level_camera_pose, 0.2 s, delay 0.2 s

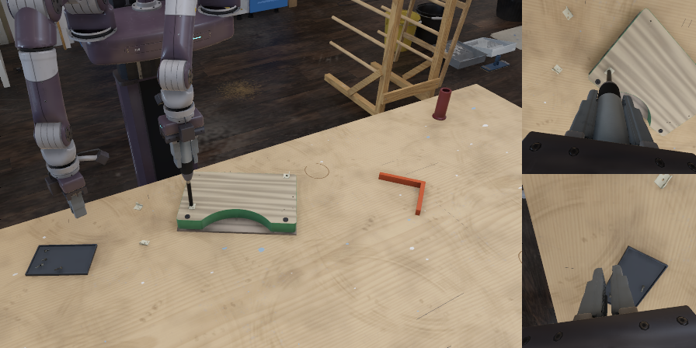R -456 798 873, 0 100 0, 61 0 -79, 12. L -190 700 948, 0 100 -1, 89 1 46, 32. Base. Camera 899, 0 62 78, 100 1 0
R386700468500600500561500421012 L453675487500600499589501546032 B500500500

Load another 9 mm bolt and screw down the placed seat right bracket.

L453677487500600499589500546022
